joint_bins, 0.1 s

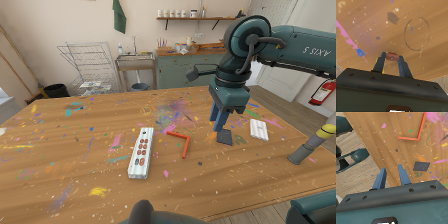R joints 119 55 -93 123 -64 98 -9, 343 -197 1043, 1 1 -100, 98 -20 1, 33. L joints 70 69 -83 28 -83 79 -81, 373 726 798, 0 -1 -100, -62 -79 1, 34. Torso joints 328. Base. Camera 115 -16 1271, 79 -15 -60, -18 -98 0

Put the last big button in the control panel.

128 128 128 128 128 128 128 76 133 136 128 145 124 134 134 1 128 128 128 128
